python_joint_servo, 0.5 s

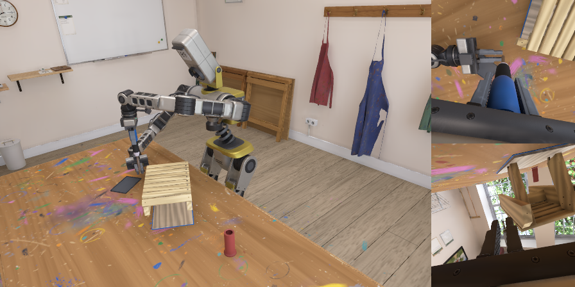R joints 23 42 -45 91 -39 38 -99, 465 -73 109, 32 94 -7, -95 32 0, 11. L joints 108 -1 -96 65 -71 92 34, 469 -59 287, 0 -1 -100, 52 85 0, 36. Torso joints 395. Base. Camera 992 1244 868, -55 -72 -42, -77 63 -6
right.servo_j([0.399, 0.734, -0.789, 1.586, -0.678, 0.665, -1.737])
right.gripper.move(0.011)
left.servo_j([1.886, -0.021, -1.677, 1.135, -1.240, 1.598, 0.595])
left.gripper.move(0.036)
torso.move(0.395)
base.move(0.000, 0.000, 0.000)

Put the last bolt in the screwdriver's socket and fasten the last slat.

right.servo_j([0.539, 1.092, -0.873, 1.840, -0.892, 0.641, -1.546])
right.gripper.move(0.010)
left.servo_j([2.032, 0.018, -1.584, 1.110, -1.153, 1.759, 0.580])
left.gripper.move(0.026)
